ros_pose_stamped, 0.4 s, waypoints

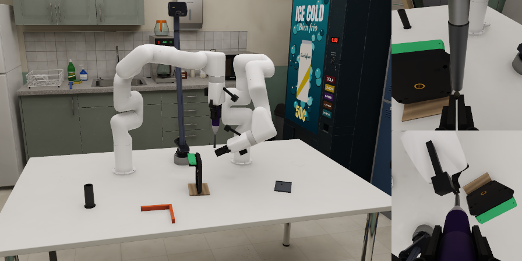R 314 101 357, 0 0 -100, 76 -65 0, 35. L 323 124 168, -29 -84 -46, -95 32 0, 2. Camera 1999 -380 785, -94 21 -28, 22 98 0
right_pose: {position: {x: 0.3143, y: 0.1009, z: 0.3571}, orientation: {x: 0.908, y: 0.418, z: -0.002, w: 0.001}}
right_gripper: {position: 0.0352}
left_pose: {position: {x: 0.3229, y: 0.1242, z: 0.1680}, orientation: {x: 0.498, y: -0.694, z: 0.302, w: 0.424}}
left_gripper: {position: 0.0019}

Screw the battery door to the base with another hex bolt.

right_pose: {position: {x: 0.3138, y: 0.1004, z: 0.3516}, orientation: {x: 0.798, y: 0.603, z: -0.002, w: 0.002}}
right_gripper: {position: 0.0004}
left_pose: {position: {x: 0.3229, y: 0.1242, z: 0.1690}, orientation: {x: 0.498, y: -0.694, z: 0.302, w: 0.424}}
left_gripper: {position: 0.0002}
